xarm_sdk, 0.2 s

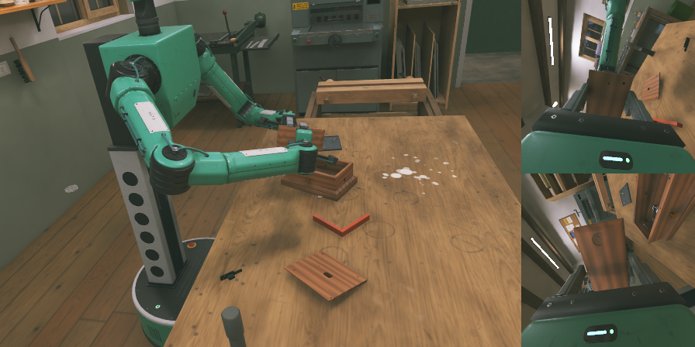R 564 -116 261, -17 97 -16, -15 -19 -97, 89. L 523 -106 267, 19 -97 14, -14 -17 -97, 74. Base. Camera 738 -1306 801, -23 85 -48, 97 21 -10
right.set_servo_cartesian([564.2, -116.3, 261.4, -99.5, 10.3, 8.5])
right.set_gripper_position(685)
left.set_servo_cartesian([523.3, -106.5, 267.3, -81.6, -9.9, -170.4])
left.set_gripper_position(573)
base.move(0.0, 0.0, 0.0)

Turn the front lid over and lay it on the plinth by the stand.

right.set_servo_cartesian([563.0, -107.4, 260.4, -99.5, 10.3, 8.5])
left.set_servo_cartesian([523.5, -106.5, 267.4, -81.5, -9.8, -170.4])
left.set_gripper_position(498)
base.move(0.0, 0.1, 0.0)
